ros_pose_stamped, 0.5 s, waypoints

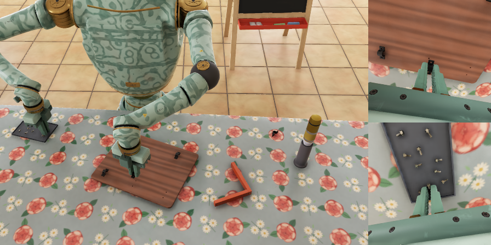R 371 -313 15, 0 0 -100, -98 18 0, 7. L 580 79 65, -1 -1 -100, 33 95 -1, 11. Base. Camera 1279 308 1012, -70 -6 -71, -8 100 -1
right_pose: {position: {x: 0.3709, y: -0.3129, z: 0.0150}, orientation: {x: 0.639, y: -0.770, z: -0.002, w: 0.001}}
right_gripper: {position: 0.0070}
left_pose: {position: {x: 0.5795, y: 0.0789, z: 0.0649}, orientation: {x: -0.165, y: -0.986, z: 0.003, w: 0.003}}
left_gripper: {position: 0.0106}
base: {forward: 0.0000, left: 0.0000, turn_left: 0.000}

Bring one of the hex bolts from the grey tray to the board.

right_pose: {position: {x: 0.3701, y: -0.3128, z: 0.0156}, orientation: {x: 0.639, y: -0.770, z: -0.002, w: 0.001}}
right_gripper: {position: 0.0085}
left_pose: {position: {x: 0.5880, y: 0.0735, z: 0.0449}, orientation: {x: -0.164, y: -0.986, z: 0.004, w: -0.002}}
left_gripper: {position: 0.0059}
base: {forward: -0.0002, left: 0.0002, turn_left: 0.000}
